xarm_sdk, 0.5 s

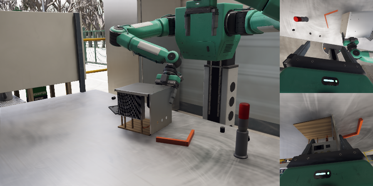R 499 68 120, 49 11 -86, -20 98 1, 81. L 496 269 428, 0 0 -100, 0 -100 0, 110. Camera 1343 864 438, -64 -73 -24, -75 67 -3
right.set_servo_cartesian([498.6, 68.3, 120.1, 179.6, 30.3, -168.5])
right.set_gripper_position(628)
left.set_servo_cartesian([496.4, 268.8, 428.3, 179.9, 0.2, 0.0])
left.set_gripper_position(850)

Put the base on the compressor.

right.set_servo_cartesian([498.7, 68.0, 121.4, 179.6, 30.3, -168.5])
right.set_gripper_position(822)
left.set_servo_cartesian([496.2, 268.7, 428.3, 180.0, 0.2, 0.0])
